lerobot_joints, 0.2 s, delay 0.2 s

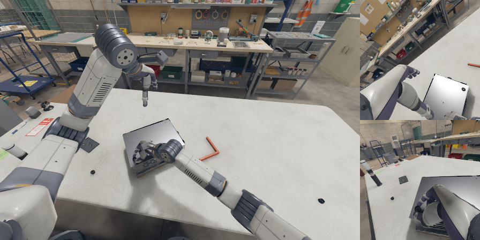R joints 33 -2 -62 87 38 -48 48, 419 269 904, -36 62 -70, 86 50 0, 6, tips 16 31 124, 16 61 126, 6 44 67, -10 41 59, -21 41 54. L joints 65 33 -32 114 47 -115 44, 548 194 1180, 0 0 -100, -100 0 0, 96, tips 15 12 123, 21 -106 124, 4 -106 125, -13 -107 122, -28 -104 102. Torso joints 751. Base. Camera 131 12 1466, 71 11 -69, 15 -99 0
{"right_j1.pos": 32.9, "right_j2.pos": -2.2, "right_j3.pos": -61.8, "right_j4.pos": 86.5, "right_j5.pos": 37.7, "right_j6.pos": -48.2, "right_j7.pos": 48.2, "right_grip.pos": 7, "right_thumb_x.pos": 15.7, "right_thumb_y.pos": 31.3, "right_thumb_z.pos": 124.1, "right_index_x.pos": 15.8, "right_index_y.pos": 61.4, "right_index_z.pos": 125.6, "right_middle_x.pos": 6.3, "right_middle_y.pos": 44.1, "right_middle_z.pos": 66.6, "right_ring_x.pos": -9.7, "right_ring_y.pos": 41.3, "right_ring_z.pos": 59.3, "right_little_x.pos": -21.5, "right_little_y.pos": 40.5, "right_little_z.pos": 54.0, "left_j1.pos": 64.7, "left_j2.pos": 33.4, "left_j3.pos": -32.1, "left_j4.pos": 113.7, "left_j5.pos": 46.7, "left_j6.pos": -114.9, "left_j7.pos": 43.8, "left_grip.pos": 100, "left_thumb_x.pos": 15.1, "left_thumb_y.pos": 12.0, "left_thumb_z.pos": 123.1, "left_index_x.pos": 21.1, "left_index_y.pos": -105.7, "left_index_z.pos": 124.2, "left_middle_x.pos": 4.0, "left_middle_y.pos": -106.2, "left_middle_z.pos": 125.3, "left_ring_x.pos": -12.6, "left_ring_y.pos": -106.9, "left_ring_z.pos": 121.5, "left_little_x.pos": -28.1, "left_little_y.pos": -104.4, "left_little_z.pos": 102.2, "t1.pos": 751.0, "forward.pos": 0.0, "left.pos": 0.0, "turn_left.pos": 0.0}

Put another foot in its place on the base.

{"right_j1.pos": 34.0, "right_j2.pos": -1.3, "right_j3.pos": -64.3, "right_j4.pos": 85.2, "right_j5.pos": 38.4, "right_j6.pos": -45.4, "right_j7.pos": 49.4, "right_grip.pos": 0, "right_thumb_x.pos": 16.3, "right_thumb_y.pos": 36.3, "right_thumb_z.pos": 122.7, "right_index_x.pos": 15.9, "right_index_y.pos": 57.0, "right_index_z.pos": 124.2, "right_middle_x.pos": 6.2, "right_middle_y.pos": 44.1, "right_middle_z.pos": 66.5, "right_ring_x.pos": -9.9, "right_ring_y.pos": 40.8, "right_ring_z.pos": 59.3, "right_little_x.pos": -21.2, "right_little_y.pos": 40.5, "right_little_z.pos": 53.9, "left_j1.pos": 64.8, "left_j2.pos": 33.4, "left_j3.pos": -32.1, "left_j4.pos": 113.7, "left_j5.pos": 46.7, "left_j6.pos": -115.0, "left_j7.pos": 43.8, "left_grip.pos": 100, "left_thumb_x.pos": 15.0, "left_thumb_y.pos": 12.0, "left_thumb_z.pos": 123.1, "left_index_x.pos": 21.1, "left_index_y.pos": -105.7, "left_index_z.pos": 124.2, "left_middle_x.pos": 4.0, "left_middle_y.pos": -106.2, "left_middle_z.pos": 125.3, "left_ring_x.pos": -12.6, "left_ring_y.pos": -106.9, "left_ring_z.pos": 121.5, "left_little_x.pos": -28.2, "left_little_y.pos": -104.4, "left_little_z.pos": 102.2, "t1.pos": 750.9, "forward.pos": 0.0, "left.pos": 0.0, "turn_left.pos": 0.0}
